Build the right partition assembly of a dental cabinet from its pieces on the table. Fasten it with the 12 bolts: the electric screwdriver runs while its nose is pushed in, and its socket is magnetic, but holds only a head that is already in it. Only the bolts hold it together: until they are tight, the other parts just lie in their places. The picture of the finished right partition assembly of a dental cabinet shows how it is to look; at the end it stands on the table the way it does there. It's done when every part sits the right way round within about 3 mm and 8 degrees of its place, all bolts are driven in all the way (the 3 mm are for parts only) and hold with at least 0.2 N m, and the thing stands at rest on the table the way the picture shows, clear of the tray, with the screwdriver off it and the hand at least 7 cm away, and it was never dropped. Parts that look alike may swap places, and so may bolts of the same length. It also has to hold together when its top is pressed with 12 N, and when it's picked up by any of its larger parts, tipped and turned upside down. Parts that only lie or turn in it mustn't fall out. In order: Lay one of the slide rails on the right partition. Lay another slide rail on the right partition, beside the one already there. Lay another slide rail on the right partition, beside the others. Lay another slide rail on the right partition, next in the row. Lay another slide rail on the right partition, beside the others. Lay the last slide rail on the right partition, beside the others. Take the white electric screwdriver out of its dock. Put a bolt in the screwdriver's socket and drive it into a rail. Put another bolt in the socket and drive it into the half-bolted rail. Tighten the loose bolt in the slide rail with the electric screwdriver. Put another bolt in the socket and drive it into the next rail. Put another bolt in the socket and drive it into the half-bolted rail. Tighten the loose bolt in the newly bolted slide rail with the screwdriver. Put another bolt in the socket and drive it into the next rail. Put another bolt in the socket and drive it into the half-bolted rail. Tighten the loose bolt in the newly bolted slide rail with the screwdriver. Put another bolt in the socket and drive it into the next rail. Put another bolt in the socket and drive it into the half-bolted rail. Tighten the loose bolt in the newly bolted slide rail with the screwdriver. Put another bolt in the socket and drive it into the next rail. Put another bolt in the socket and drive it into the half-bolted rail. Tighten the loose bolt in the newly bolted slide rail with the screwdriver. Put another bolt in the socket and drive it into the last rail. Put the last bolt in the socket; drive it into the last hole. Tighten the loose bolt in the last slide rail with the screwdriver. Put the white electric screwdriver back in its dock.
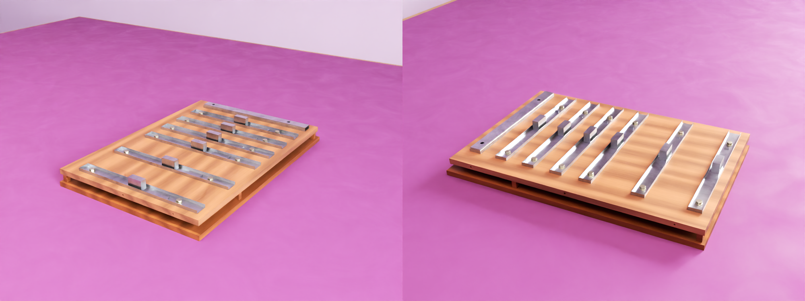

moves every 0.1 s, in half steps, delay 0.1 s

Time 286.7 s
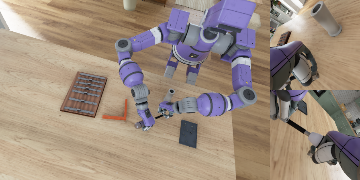C554 R544721345482596477568495427000t535562604i520536570m505536570r491532565e510671442 L573722366498593463565473429000t517461606i519448608m507455564r490458557e657661370

L498500499470482482500t500495498
L501498498t500494497i502507495
Ri502511488 Lt500493497
L500500500i500508494m500500499r500500499
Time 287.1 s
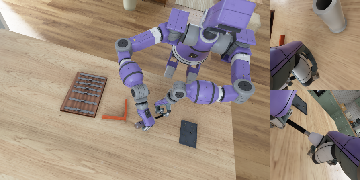C554 R544721345481595477568496427000t535562604i520536570m505536570r491532565e510671442 L573722366515583447567452444000t518459605i524451607m507456567r490458559e652656371

Lt501493496i497505497
L499502502504502501500t501492496m500500498r500499498
L499502502507504504500t502493497m500499498r500499498
R506498502 L501500503507504504500t503494497i501505497m500499498
